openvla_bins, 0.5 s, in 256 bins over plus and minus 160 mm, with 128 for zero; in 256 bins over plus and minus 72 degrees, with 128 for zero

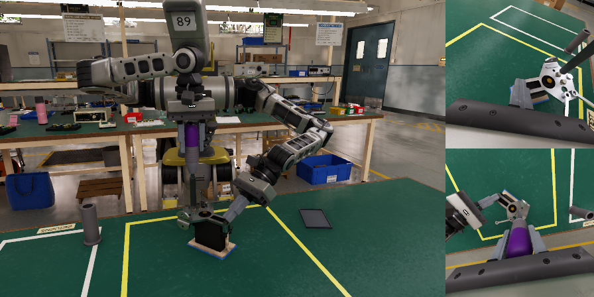R -79 -4 735, 0 96 28, -96 8 -27, 36. L 16 172 735, -67 70 -24, -53 -23 81, 0. Base. Camera 1234, -1 -96 -28

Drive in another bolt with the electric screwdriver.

128 128 128 128 128 128 60 128 128 128 128 128 128 0 128 128 128
